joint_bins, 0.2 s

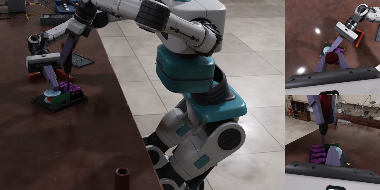R joints 81 9 -100 39 -13 71 -99, 553 91 59, -25 91 -34, 96 26 1, 0. L joints 121 35 -105 105 -82 69 -136, 519 89 166, 39 -18 -90, -42 -91 0, 37. Torso joints 206. Base. Camera 589 1675 758, -20 -88 -42, -98 21 4

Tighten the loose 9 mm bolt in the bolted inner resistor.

128 128 128 128 128 128 128 0 127 128 128 128 127 127 128 51 128 128 128 128
